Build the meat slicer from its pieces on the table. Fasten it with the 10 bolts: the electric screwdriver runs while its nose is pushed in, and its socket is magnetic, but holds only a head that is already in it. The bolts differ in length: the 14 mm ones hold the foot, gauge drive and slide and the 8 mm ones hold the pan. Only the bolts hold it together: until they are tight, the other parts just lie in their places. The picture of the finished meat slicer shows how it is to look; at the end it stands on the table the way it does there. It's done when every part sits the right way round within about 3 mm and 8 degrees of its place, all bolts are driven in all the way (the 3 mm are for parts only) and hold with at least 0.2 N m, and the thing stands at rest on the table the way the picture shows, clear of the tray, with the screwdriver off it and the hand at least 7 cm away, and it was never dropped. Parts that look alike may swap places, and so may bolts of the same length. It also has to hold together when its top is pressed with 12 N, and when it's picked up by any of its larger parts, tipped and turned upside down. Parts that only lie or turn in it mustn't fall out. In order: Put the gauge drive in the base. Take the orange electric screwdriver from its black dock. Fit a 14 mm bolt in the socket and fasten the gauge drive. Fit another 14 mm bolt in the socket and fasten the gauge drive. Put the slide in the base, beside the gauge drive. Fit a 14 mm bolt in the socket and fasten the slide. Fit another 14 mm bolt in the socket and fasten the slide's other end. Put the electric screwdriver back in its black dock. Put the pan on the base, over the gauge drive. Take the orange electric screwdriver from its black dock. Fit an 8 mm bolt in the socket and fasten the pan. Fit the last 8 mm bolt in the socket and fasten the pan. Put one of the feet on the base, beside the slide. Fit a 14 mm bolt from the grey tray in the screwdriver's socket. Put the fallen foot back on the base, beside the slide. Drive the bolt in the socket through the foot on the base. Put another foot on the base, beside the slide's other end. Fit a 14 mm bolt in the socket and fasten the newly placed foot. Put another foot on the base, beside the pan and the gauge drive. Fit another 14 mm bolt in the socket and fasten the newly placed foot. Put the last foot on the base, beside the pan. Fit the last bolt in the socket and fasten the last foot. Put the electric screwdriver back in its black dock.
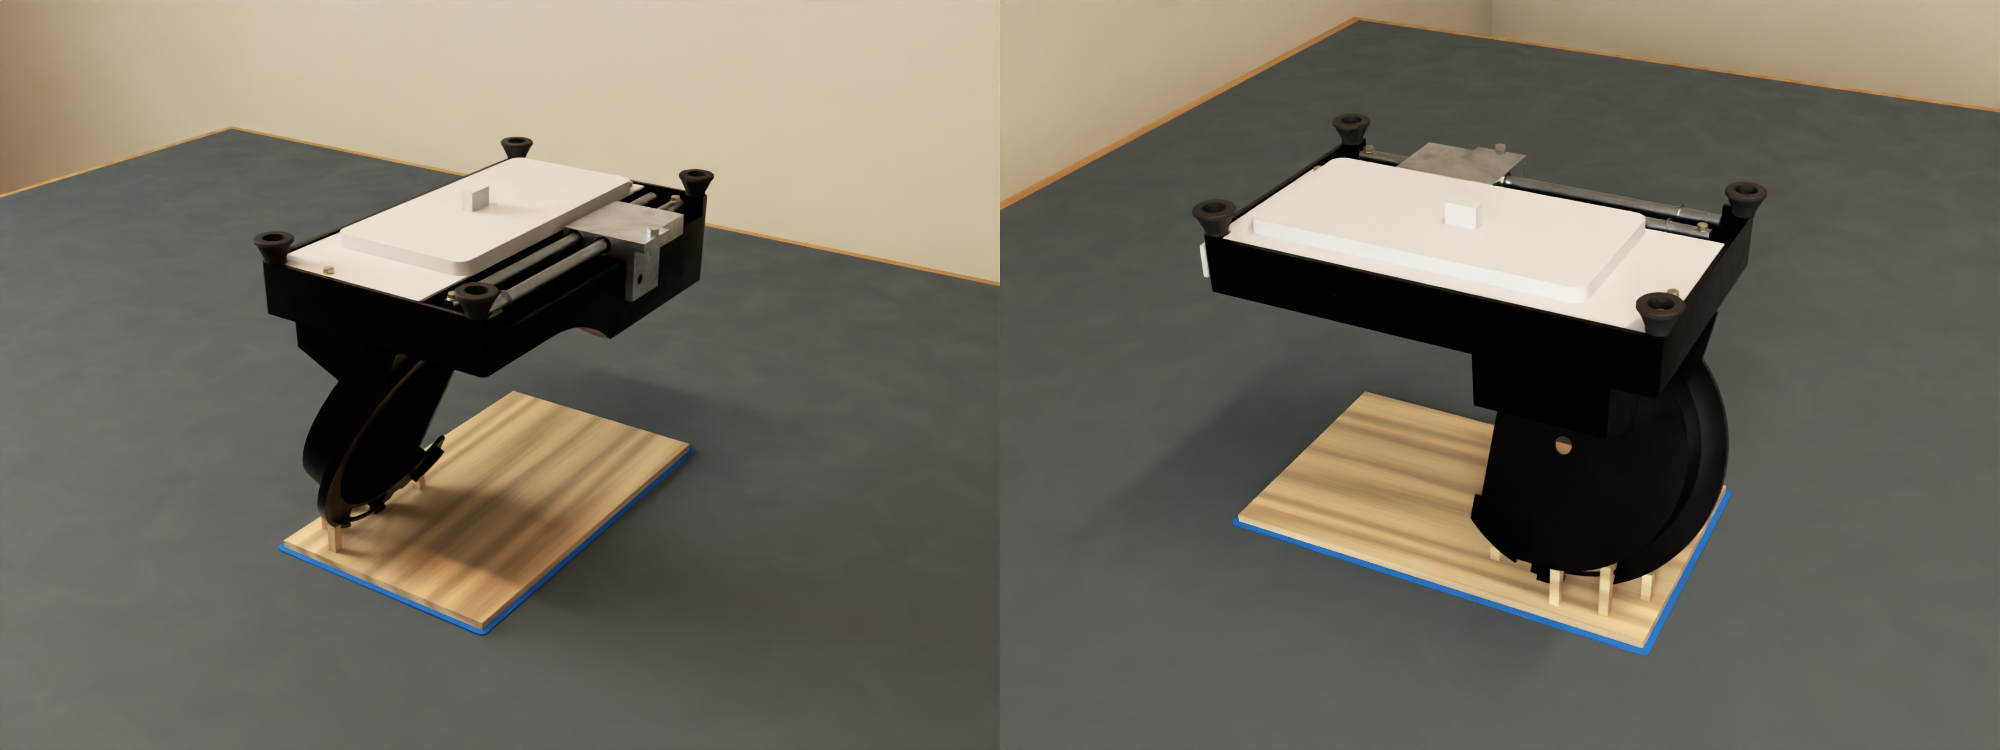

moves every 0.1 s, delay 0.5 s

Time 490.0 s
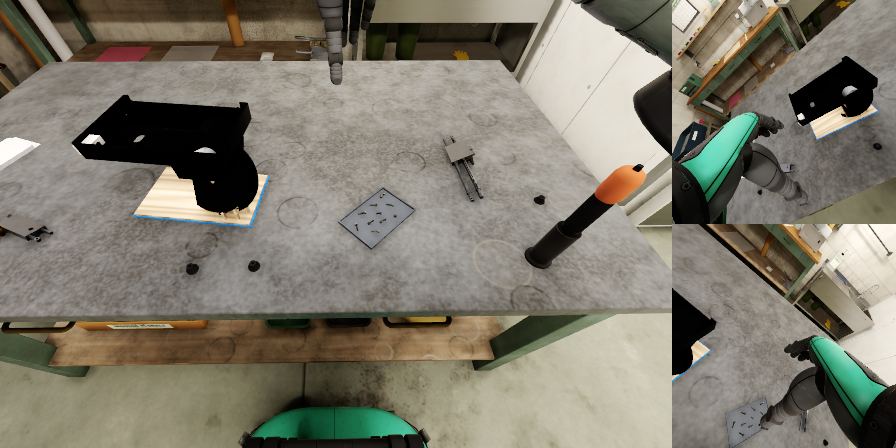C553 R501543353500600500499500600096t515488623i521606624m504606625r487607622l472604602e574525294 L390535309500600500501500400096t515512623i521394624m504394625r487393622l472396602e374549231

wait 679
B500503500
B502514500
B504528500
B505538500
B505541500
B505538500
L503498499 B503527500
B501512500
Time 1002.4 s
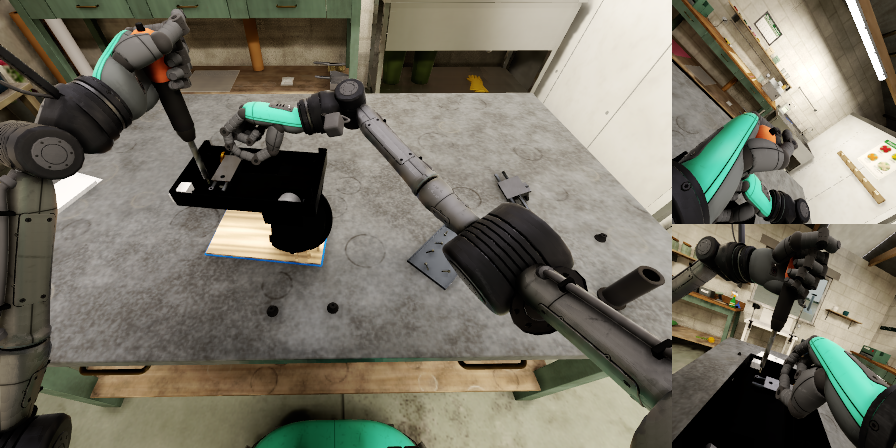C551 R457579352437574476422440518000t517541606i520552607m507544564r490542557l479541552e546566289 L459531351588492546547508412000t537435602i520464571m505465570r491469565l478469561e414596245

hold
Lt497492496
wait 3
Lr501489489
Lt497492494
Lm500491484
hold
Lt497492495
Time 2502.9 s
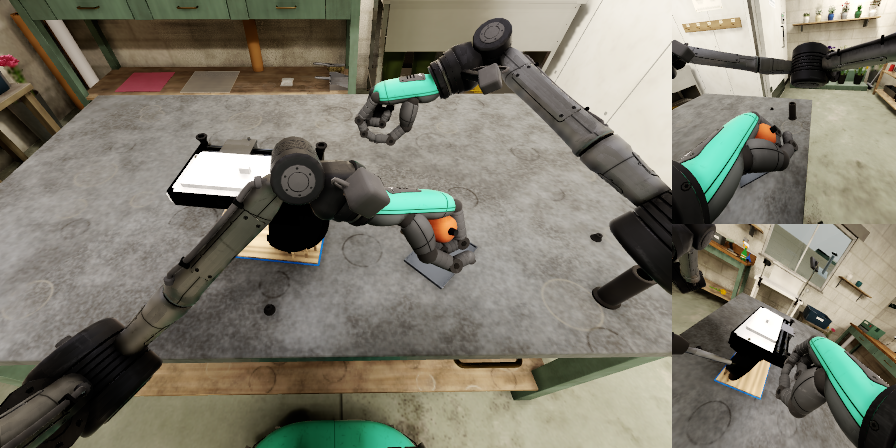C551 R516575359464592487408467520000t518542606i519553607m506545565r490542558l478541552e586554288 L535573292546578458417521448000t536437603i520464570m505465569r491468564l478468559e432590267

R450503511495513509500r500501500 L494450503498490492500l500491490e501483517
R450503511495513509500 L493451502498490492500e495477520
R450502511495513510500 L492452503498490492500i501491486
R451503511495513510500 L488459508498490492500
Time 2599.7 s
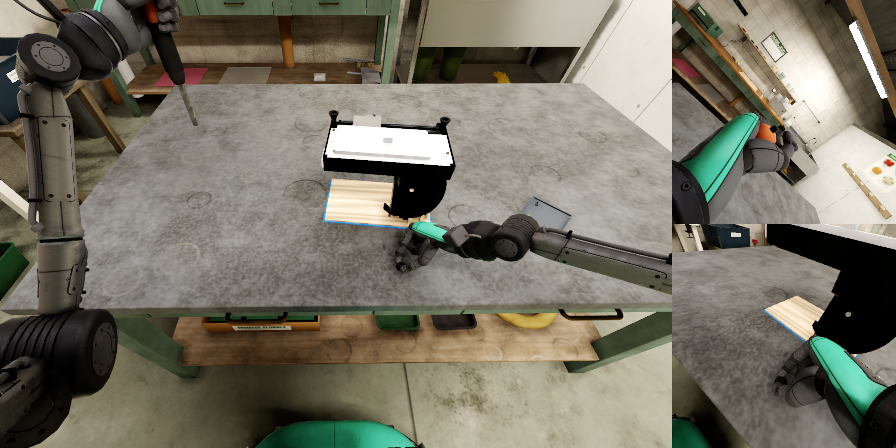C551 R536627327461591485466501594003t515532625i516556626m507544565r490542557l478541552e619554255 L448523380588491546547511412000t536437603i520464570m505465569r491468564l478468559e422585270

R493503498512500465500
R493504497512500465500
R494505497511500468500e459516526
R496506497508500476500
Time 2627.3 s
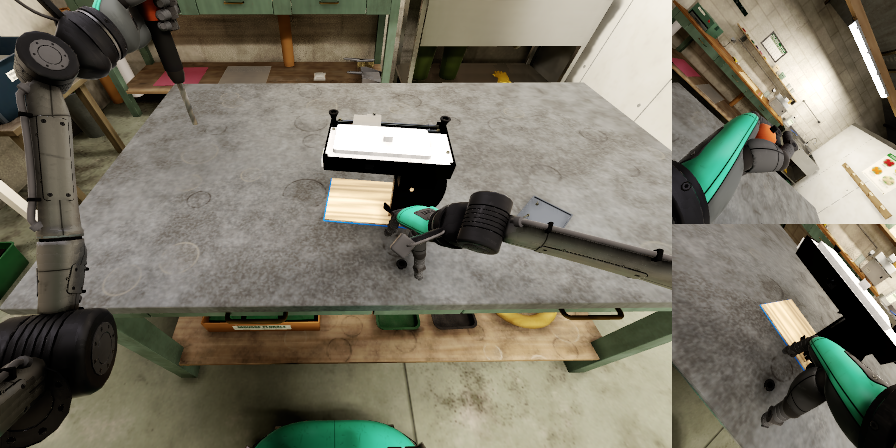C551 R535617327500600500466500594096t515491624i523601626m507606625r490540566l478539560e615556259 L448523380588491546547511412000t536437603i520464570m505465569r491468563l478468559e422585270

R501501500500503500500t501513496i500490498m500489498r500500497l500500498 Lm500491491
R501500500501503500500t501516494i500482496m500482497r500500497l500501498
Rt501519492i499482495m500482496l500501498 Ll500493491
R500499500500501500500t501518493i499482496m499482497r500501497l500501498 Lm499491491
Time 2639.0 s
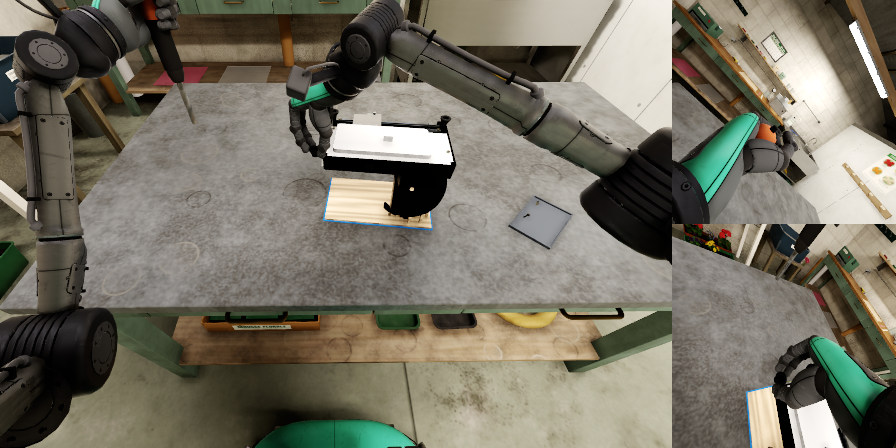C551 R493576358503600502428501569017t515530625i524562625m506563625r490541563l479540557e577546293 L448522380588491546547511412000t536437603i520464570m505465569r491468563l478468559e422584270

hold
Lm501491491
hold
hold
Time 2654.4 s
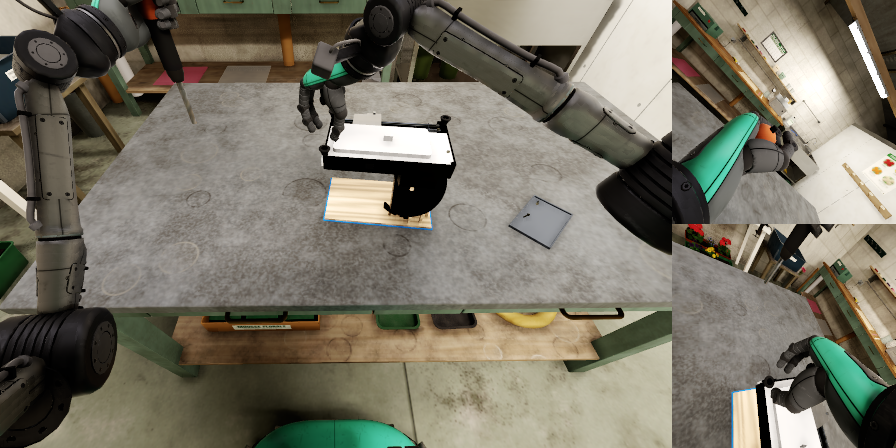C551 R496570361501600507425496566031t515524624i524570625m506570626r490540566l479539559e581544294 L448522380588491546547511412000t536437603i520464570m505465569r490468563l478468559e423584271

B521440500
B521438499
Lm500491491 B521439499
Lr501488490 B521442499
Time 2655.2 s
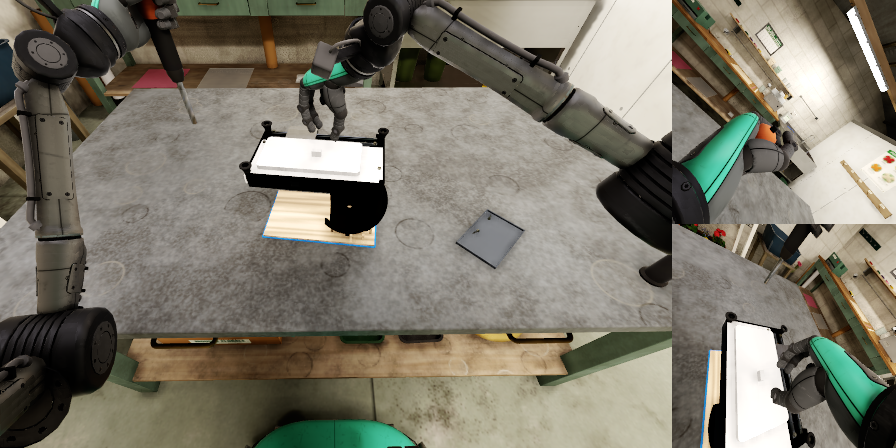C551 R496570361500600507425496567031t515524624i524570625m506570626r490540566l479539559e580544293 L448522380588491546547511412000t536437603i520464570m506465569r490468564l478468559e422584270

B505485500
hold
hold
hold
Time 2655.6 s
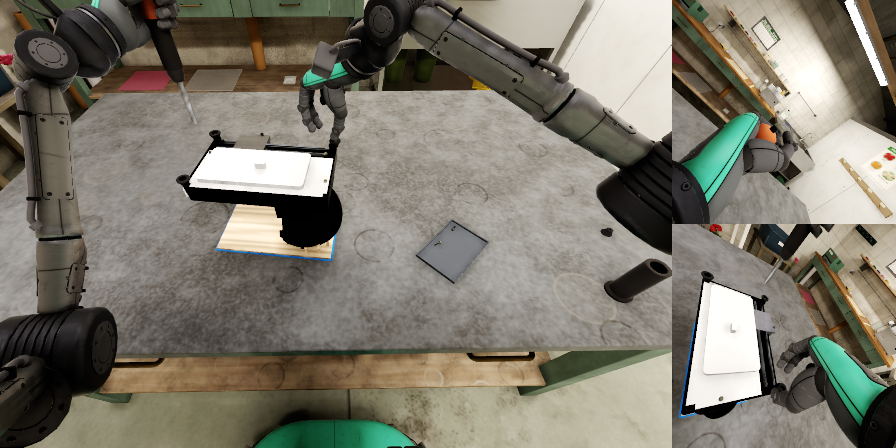C551 R496570361500600507425496567031t515524624i524570625m506570626r490540566l479539559e579544292 L448522380588491546547511412000t536437603i520464570m506465569r491468563l478468559e421584270

hold
hold
hold
Lr500488491
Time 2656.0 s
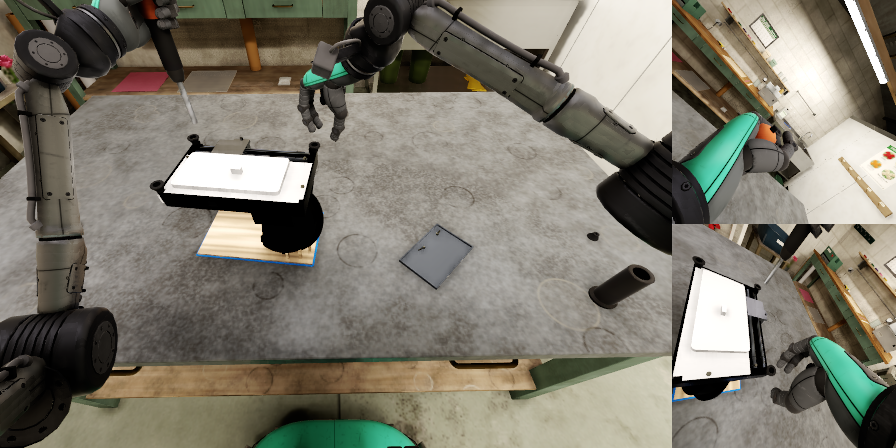C551 R496570361500600507425496567031t515524624i524570625m506570626r490540566l479539559e579544293 L448522380588491546547511412000t536437603i520464570m505465569r491468563l478468559e421584270

Ll500493491
hold
hold
Lm500490491
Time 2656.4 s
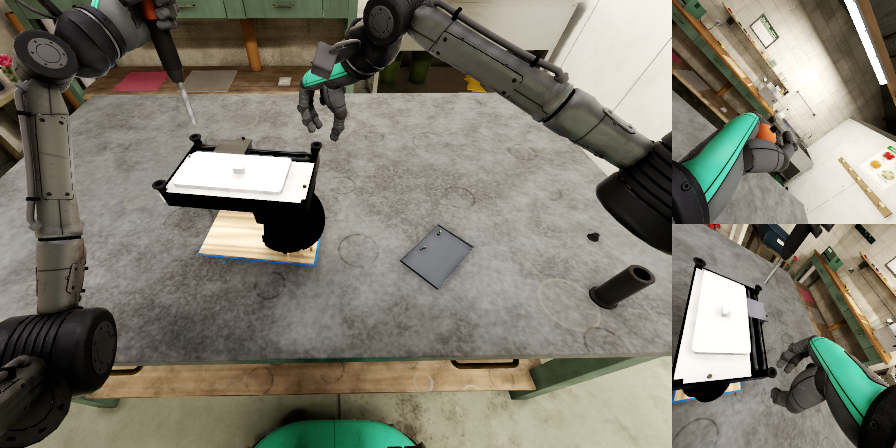C551 R496570361500600507425496566031t515524624i524570625m506570626r490540566l479539559e579544293 L448522380588491546547511412000t536437603i520464570m505465569r491468563l478468559e422584270

hold
hold
hold
hold
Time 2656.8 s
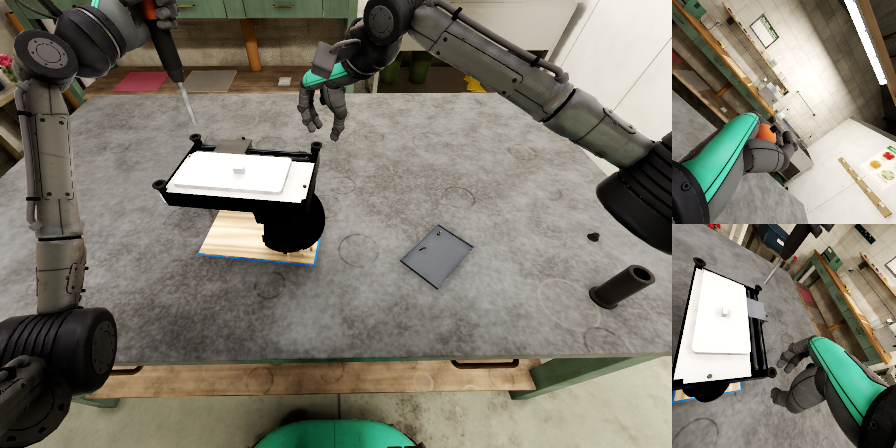C551 R496570361500600507425496567031t515524624i524570625m506570626r490540566l479539559e580544293 L448522380588491546547511412000t536437603i520464570m505465569r491468564l478468559e422584270

hold
hold
Lr500488490
hold
Li501491485
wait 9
Lm501491491
hold
hold
Ll501492491
hold
Lm500491491
hold
hold
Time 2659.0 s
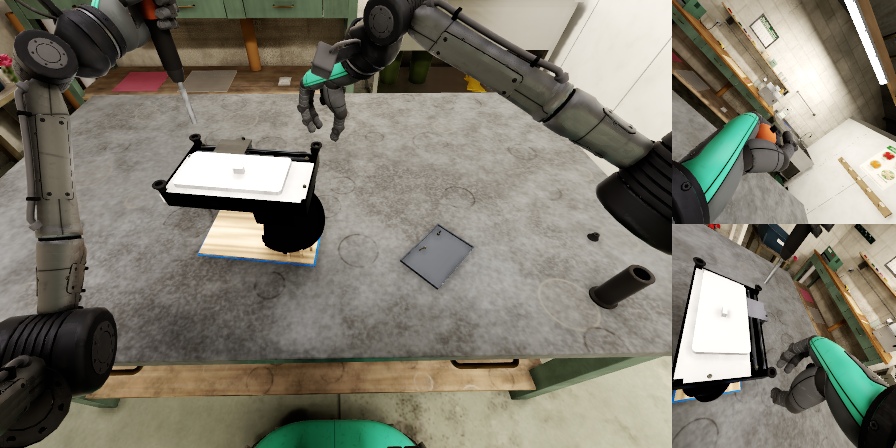C551 R496570361500600507425496567031t515524624i524570625m506570626r490540566l479539559e580544293 L448522380588491546547511412000t536437603i520464570m505465569r491468563l478468559e422584270

Lm499490491
hold
hold
hold
hold
Li502490486l500493491
hold
Lr499488491
hold
hold
hold
hold
hold
Lm500491491r500488490
hold
hold
hold
hold
Lr501488491
hold
hold
hold
hold
Lm501490491
hold
hold
hold
Ll501492491
Lm499491491
hold
hold
Li501491486
Lr500488490
hold
hold
Ll500493492
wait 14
Ll500493491
Lm500490491
hold
hold
hold
Ll501492491
hold
hold
hold
hold
hold
hold
hold
hold
hold
Rt500494501i499507502m500495497 Li502491485l500493491
Rt500483502i497518502m499482483
Rt500473500i496528500m499476466
Rt500471498i493524498m500482459 Lr499488491
Rt500480497i494517496
Rm501499484
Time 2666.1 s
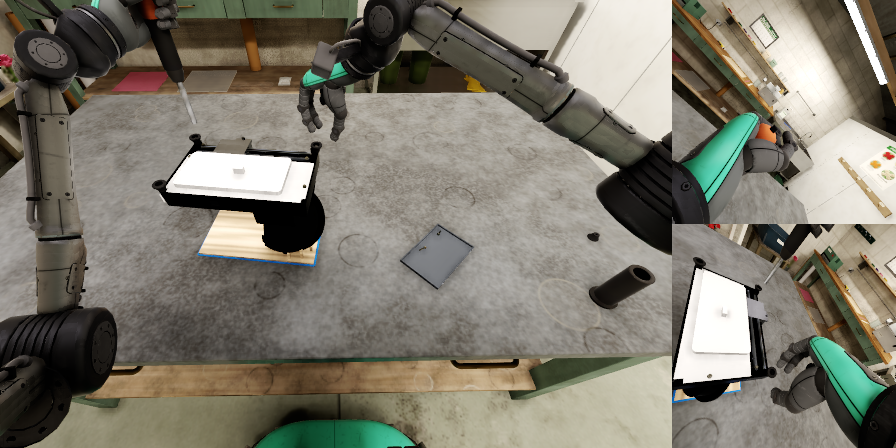C551 R496570361500600507425496567031t515524624i524570625m506569625r490540566l479539559e580544293 L448522380588491546547511412000t536437603i520464570m505465569r491468563l478468559e422584270

Rm501500493
hold
hold
Lr500488491
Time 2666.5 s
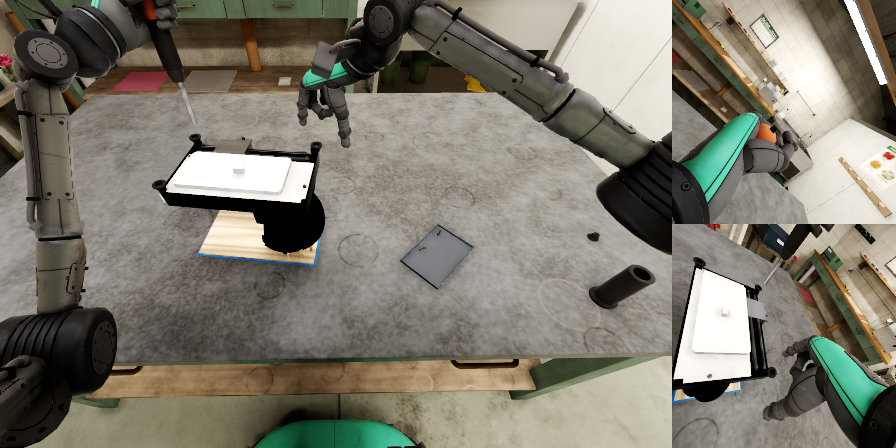C551 R496570361500600507425496567063t515494625i518600626m505544585r490540566l479539559e580544293 L448522380588491546547511412000t536437603i520464570m505465569r490468564l478468559e422584270

hold
hold
hold
hold
Lr501488490
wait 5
Rt500501501i499494502 Ll501492491
R506499497500498500500t500504501i499488502 L505499496
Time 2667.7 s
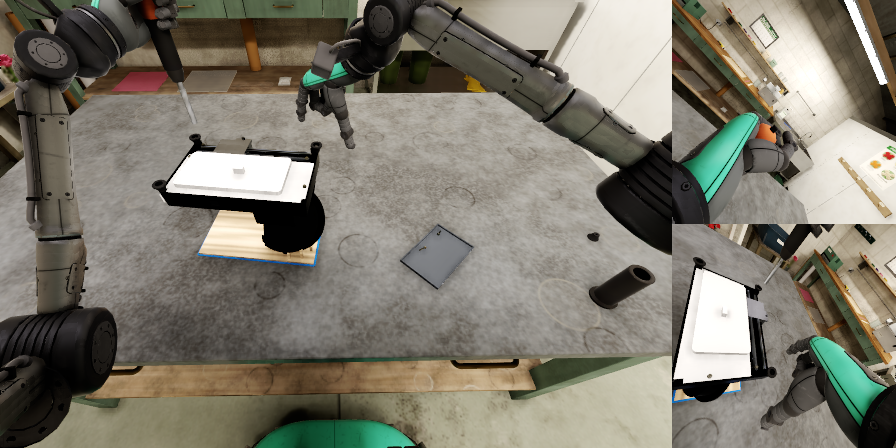C551 R496570361500600507425496567072t515488623i516606623m507544575r490540566l479539559e580544293 L448522380588491546547511412000t536437603i520464570m505465569r491468563l478468559e422584270

R513499495500496500500t501506501 L512499492500501501500
R524499491500492500500t500507501 L524498485501502502500
R534500488499488499500i500496500 L533497479502502503500
R542500485499485499500i500496499 L539498475502502503500
R545500483499484500500i500496497 L541499473502503503500i501490486
R545500483498483499500t500501499i500495493 L541499472502503503500e510510489
R544501484498483499500t500504500i500495492 L541498472502503504500e502507490
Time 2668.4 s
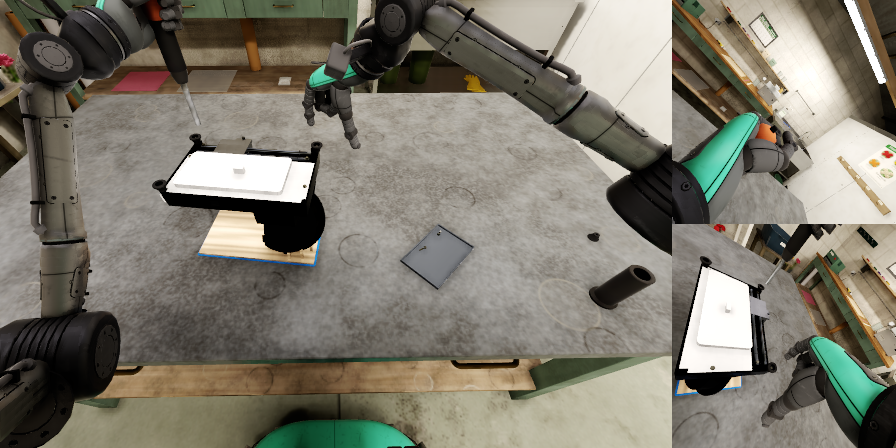C551 R500570360500600507423496563062t515492624i515594626m507544575r490540566l479539559e582544292 L452522377589491545546511412000t536437603i520464570m505465569r491468563l478468559e423585270

R541505486498483499500t500505500i500496492 L540498473502504504500l500493491
R537513488498484499500t500505500i500496492 L540499474502504503500e500505494
R529523491498484499500t500504499i500496493 L541498474502503503500e502504496
R521534494499483499500t500505496i501495494 L542498474502503504500r500488491e501502498
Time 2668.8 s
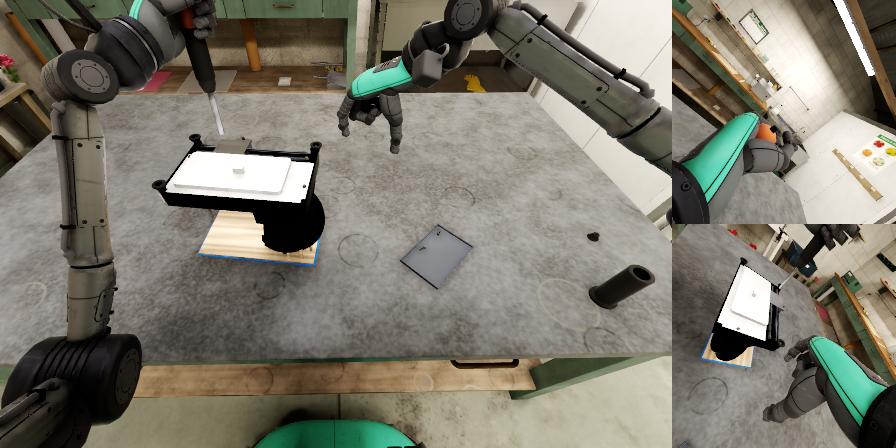C551 R517570353500600506411497545054t515497624i515588623m507544575r490540566l479539559e594546285 L468522366590493542543516411000t536437603i520464570m505465569r491468563l478468559e428591265

R516542496499483499500t500506492i501495497 L542497473502503503500e501500500
R513545496498484499500t500505492i501496498 L541498472502503503500e501499501
R512546495499484499500t500504492i501497500 L540500472502504504500m501491490e502500502
R512546495499483499500t500504492i501495500 L539502473502504505500e501499503
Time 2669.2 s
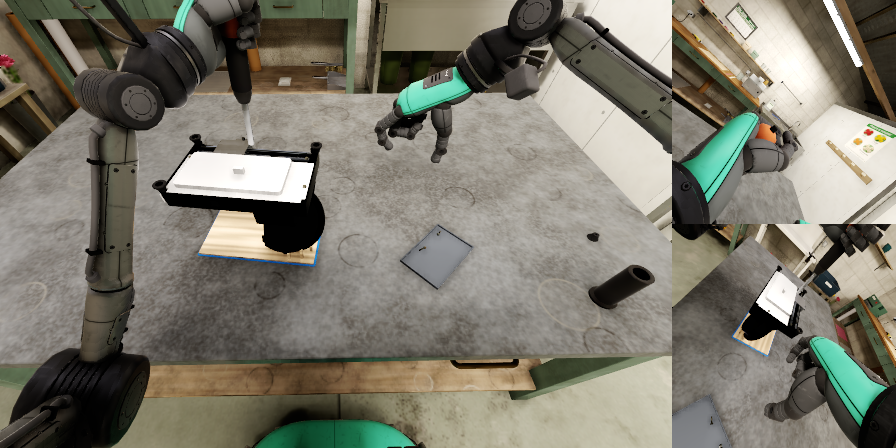C551 R534574347500600504402499522045t515502624i515581612m507544575r490540566l479539559e603548278 L486522355592495538538520410000t536437603i520464570m505465569r491468563l478468559e430594262

R513546496499483499500t500505493i500495500 L536509473504505506500
R512545496499484499500t501505495i500495500 L532515473505507507500
R511543496499485499500t501504497i500495500 L527522472506509509500
R510539497500485499500t501504498i501495500 L524527472507511510500m500490491
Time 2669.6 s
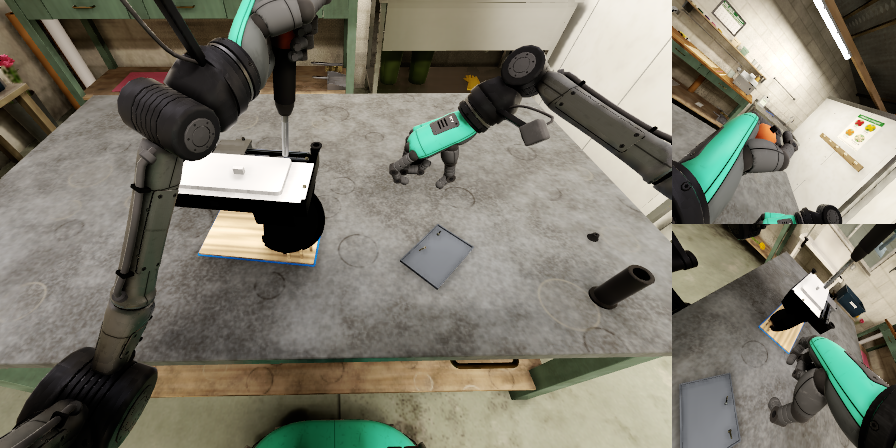C551 R541592346500600502400500497035t515510616i516575608m507544575r490540566l479539559e604553276 L504522343594498534534524409000t536437603i520464570m505465569r491468564l478468559e432595261

R508530498500488499500t501503499i501495500 L523530471507511511500
R505521498500492499500t501506499i501495500e493502504 L522530470508511511500r500488490
R503510498i500495500 L523530471508511511500m499491491
Rt500504500i500495500 L523530472508511511500
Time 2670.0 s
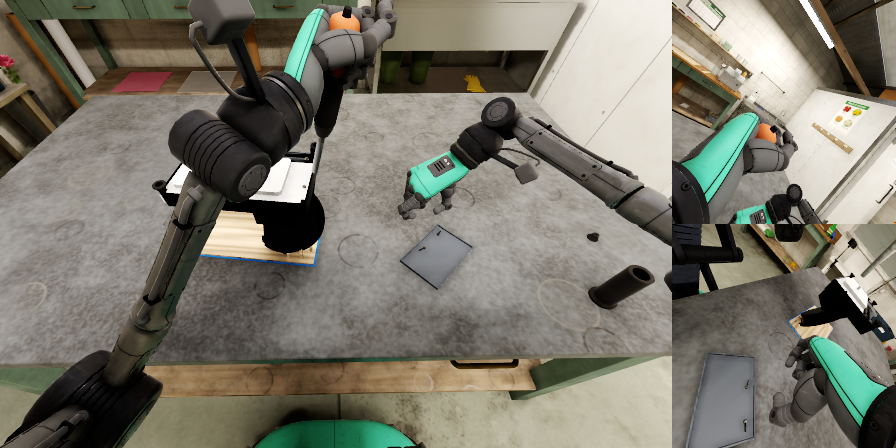C551 R546613344500600501404500472026t516516608i517570608m507544575r490540566l479539559e599559277 L519527331596504526524532408000t536437603i520464570m506465569r491468564l478468559e433596259

R500500500t500505500i500495500 L523530473508511511500
R500500500t501505500i501496500 L523530474507511511500
Rt501505500 L523530474507511511500
Rt500505500 L523530473508511511500i502491486
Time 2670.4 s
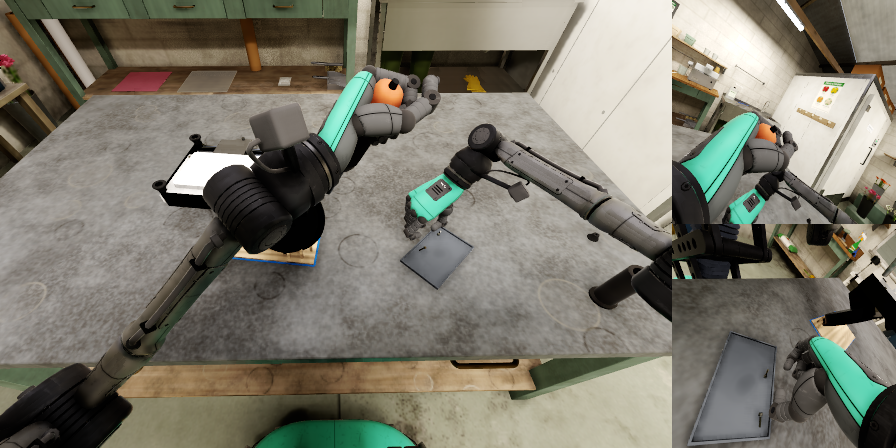C551 R549625343501600501409501458016t517522606i518562608m507544574r490540566l479539559e595562279 L530542316598518511501546411000t536437603i520464570m506465569r491468563l478468559e423595255

Rt500505500i500499500 L523530472508511511500
Rt500505500 L523530472508510511500
Rt500505500 L523530472508510511500
Rt500504500 L523530471508511511500l501492492
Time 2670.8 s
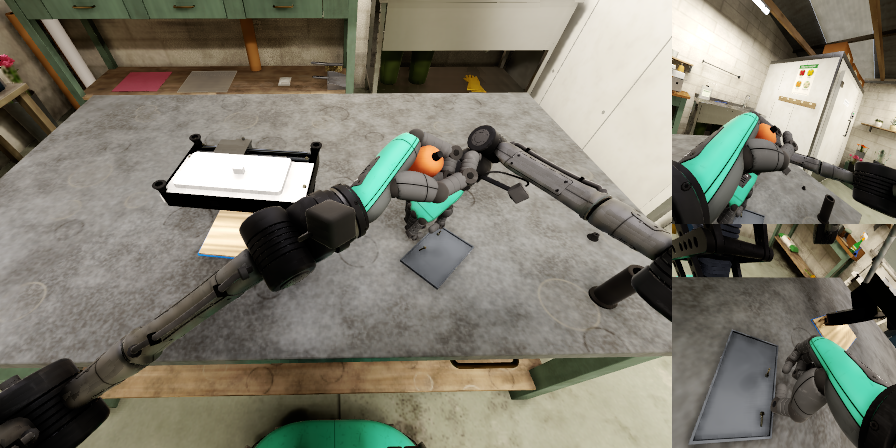C551 R549625343501600501409501458008t517527606i519558608m507544574r490540566l479539559e595563279 L539555305595530500483553417000t536437603i520464570m505465569r491468563l478468559e420594256

Rt500500499i500498499 L524530470508511511500
Rt500502498i500496498m500500498r500501499l500501499 L524530471508510511500m500490491e514492518
Rt501504497i501495497m500500497r500500497l501500497 L524530471508510511500
Rm500500497r500500497l501500497 L523530471508511511500
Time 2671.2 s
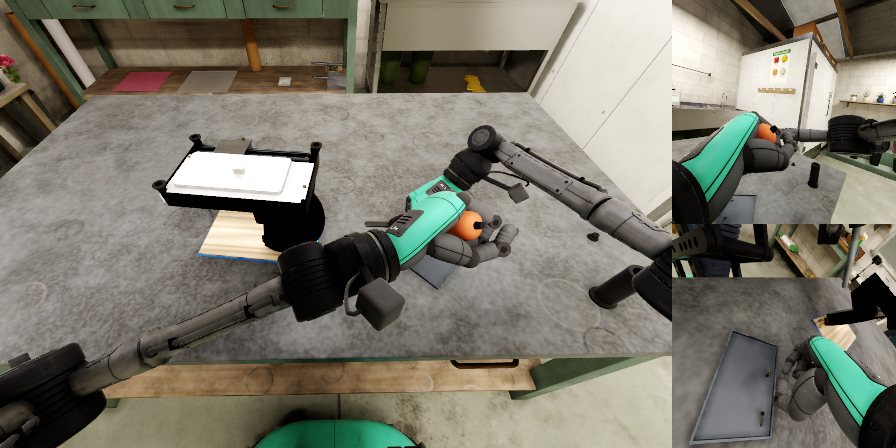C551 R549625343501600501409501458002t517533607i519557608m507544574r490540566l479539559e595563279 L549569292589544490463559428000t536437603i520464570m505465569r491468563l478468559e419591260

Rt500500502i499504502m499500502r500500502l500500502 L524529471508511511500
Rm499500502r500500502l500500502 L525528473508510511500l500493491
Ri499504502m500500502r500500502 L526528474508510511500
Rm500500501r500500501l500500501 L527529473509510511500
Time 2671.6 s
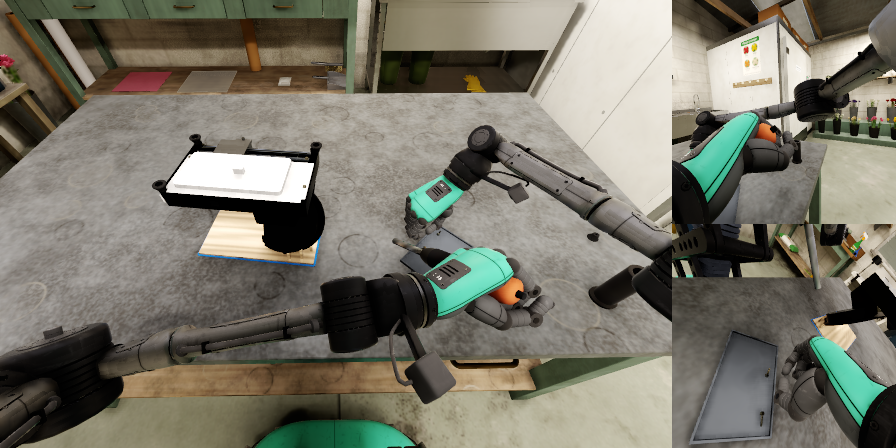C551 R549625343501600501409501458000t517536605i519554607m507544573r490540565l479539559e595563279 L559583279579558483444559442000t536437603i520464570m505465569r491468563l478468559e424589266

L526528473508510510500
L523526474508509510500
L517520479506507508500
L511513486504505505500
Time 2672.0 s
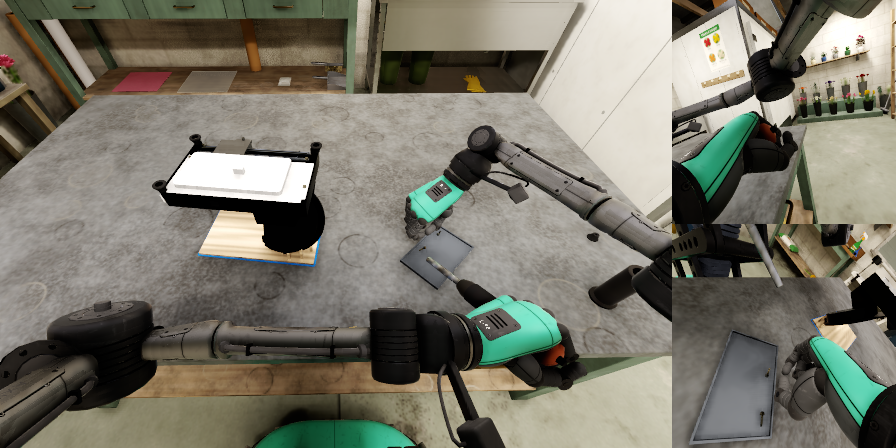C551 R549625343501600501409501458000t518537606i519556608m506544574r490540565l479539559e594563279 L569597267566571478427555459000t536437603i520464570m505465569r491468563l478468559e434587272

L505507493503503503500
hold
Lr499488491
L500498500
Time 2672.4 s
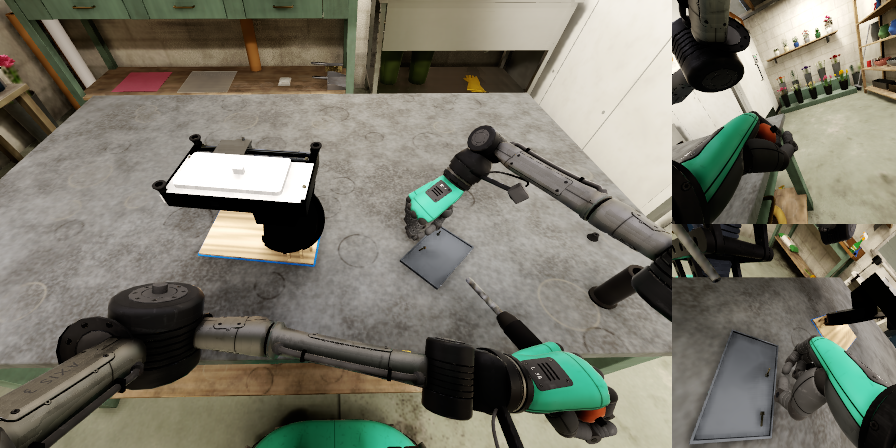C551 R549625343501600501409501458000t518537607i518557608m506544574r490540566l479539560e594563279 L579610255552582478415547476000t536437603i520464570m505465569r491468563l478468559e448583277

hold
hold
hold
L500499500502500500500
hold
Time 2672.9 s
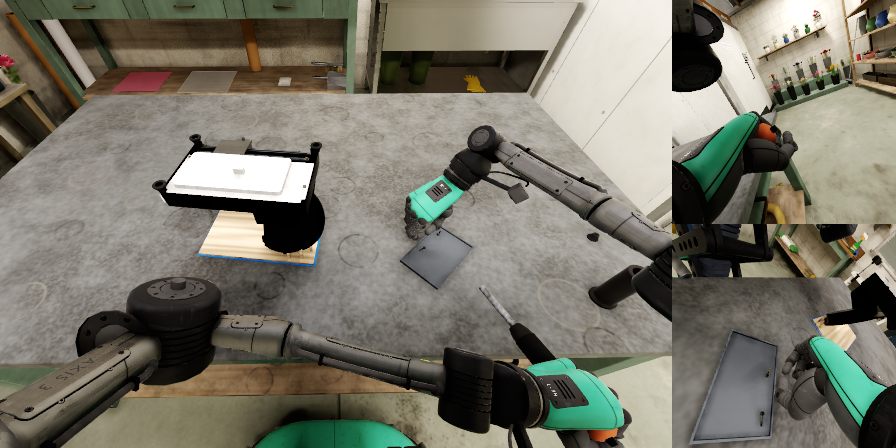C551 R549625343501600501409501458000t518537607i518557608m506544574r490540566l479539560e594563279 L581613253549584478413545480000t536437603i520464570m505465569r490468564l478468559e454582277

hold
Lr500488490
hold
Li501491485
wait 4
Lr501488491
hold
hold
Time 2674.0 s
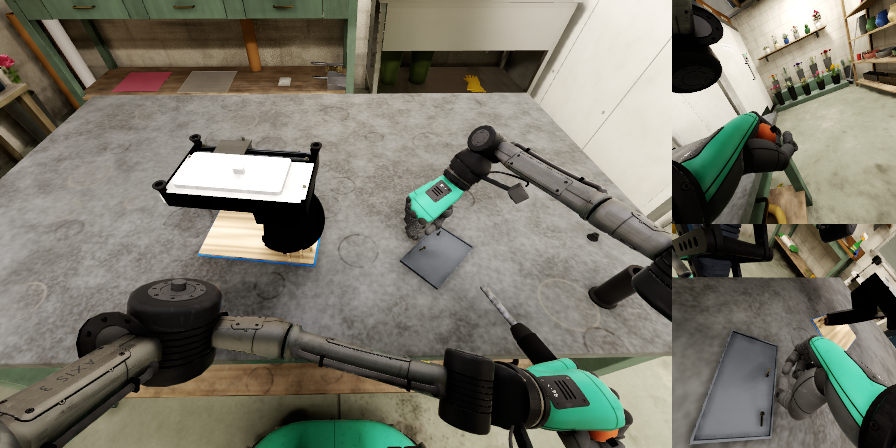C551 R549625343501600501409501458000t518537607i518557608m506544574r490540566l479539560e594563279 L581613253549584479413546480000t536437603i520464569m505465569r491468564l478468559e454582277

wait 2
Rt500501500i500499500
R500503500
R500509499
R500514498t500505500i501495500
R500516499500499499500 Lr500488490
R500513500t500502499i500498499
R499507499500500500500t500502498i500497498m500500499r500500499l500500499
Rt501504497i501495497m500500497r500500497l501500497
R500501499 Li502490486
Rt500504498m500500497r500500497l501500497
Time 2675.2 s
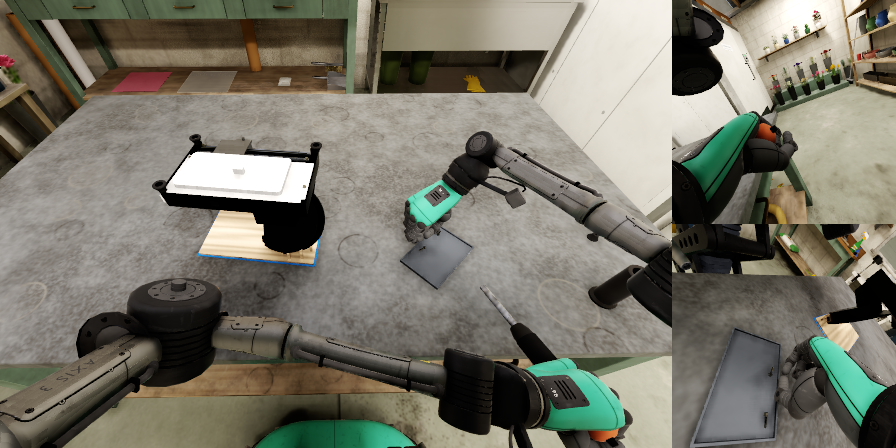C551 R549628342501600501409501458000t518539607i519555608m506544574r490540566l479539560e594564279 L581613253549584479413546480000t536437603i520464569m505465569r491468564l478468559e454582277

R500498500m500500497r500500497l500500497
Rm500500497r500500497
R500501500m500500497r500500497l500501498
Rm500500497l500501498
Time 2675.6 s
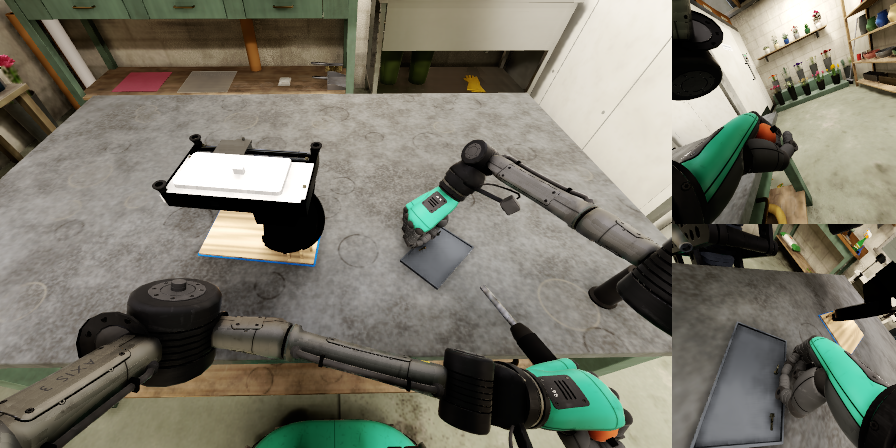C551 R549632342502600501410502457000t518541606i519552607m506544573r490540565l479539559e592565279 L581613253549584479413546480000t536437603i520464569m505465569r491468563l478468559e454582277

R499498500m500500497r500501498
Rl500501499
Rm500501498r500501499l500501499
R500502500r499501499
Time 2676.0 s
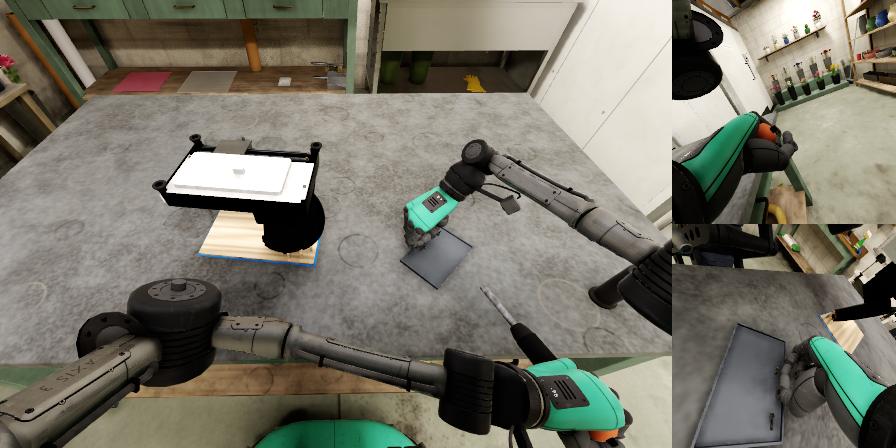C551 R549632342502600500410502457000t517541606i520552607m506544569r490540561l479539555e592565279 L581613253549584479413546480000t536437603i520464570m505465569r491468563l478468559e454582277

Rr499501499
Rr500501499 Lr499488491
R500498499 Li501490486
hold
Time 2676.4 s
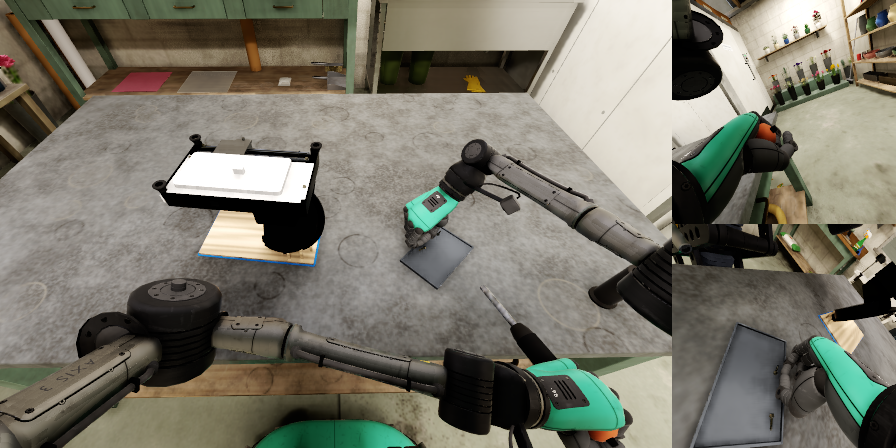C551 R549632342502600500410502457000t517541606i520552607m506544566r490541559l479540553e592565279 L581613253549584479413546480000t536437603i520464570m505465569r491468563l478468559e454582277

R500501500
R500502500
hold
R500498500 Lr500488490
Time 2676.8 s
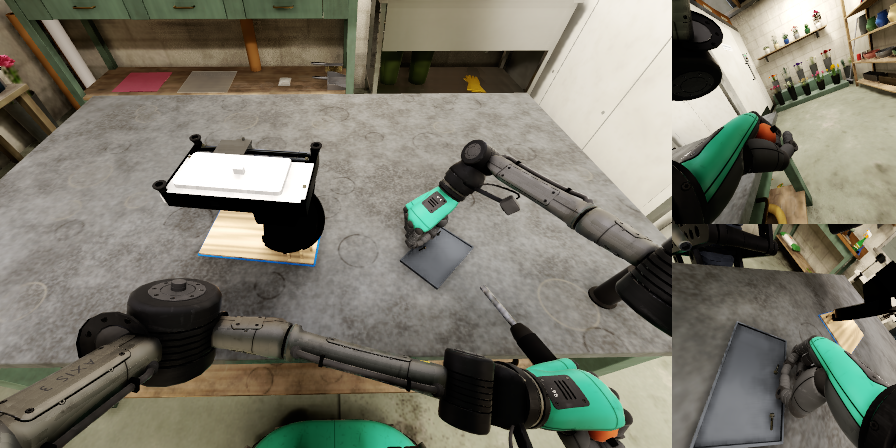C551 R549632342502600501410502457000t517541606i520552607m506545564r490542558l478541552e592565279 L581613253549584479413546480000t536437603i520464570m505465569r491468563l478468559e454582277

hold
hold
R500502500
hold
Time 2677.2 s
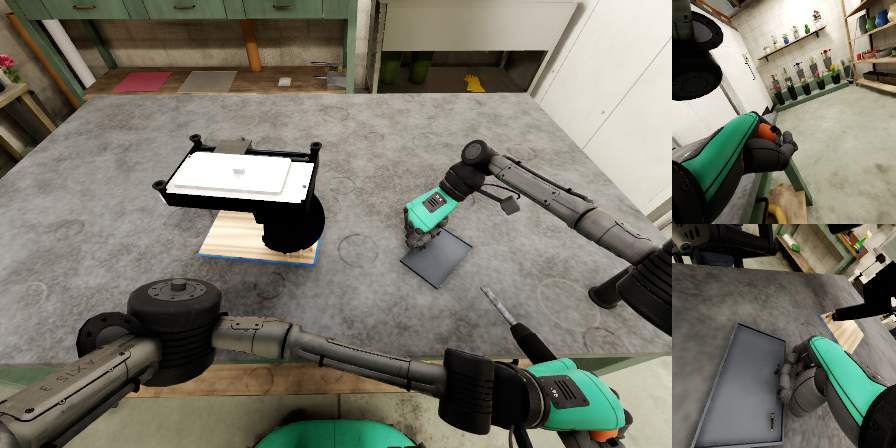C551 R549632342502600501410502457000t517541606i520552607m506545564r490542557l478541552e592565279 L581613253549584479413546480000t536437603i520464570m505465569r490468564l478468559e454582277

hold
R499498499
hold
R500501500
